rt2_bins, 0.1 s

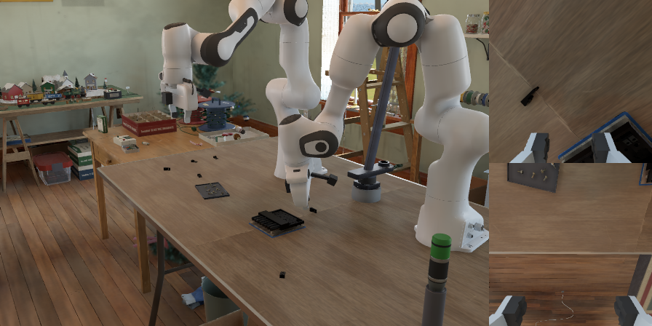R 585 -258 325, 0 0 -100, 0 100 0, 80. L 295 28 63, -23 0 -97, 67 73 -16, 38. Camera 1202 1146 635, -50 -82 -30, -85 52 -2

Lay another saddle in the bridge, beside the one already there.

0 128 128 128 128 128 128 0 121 123 127 137 136 154 133
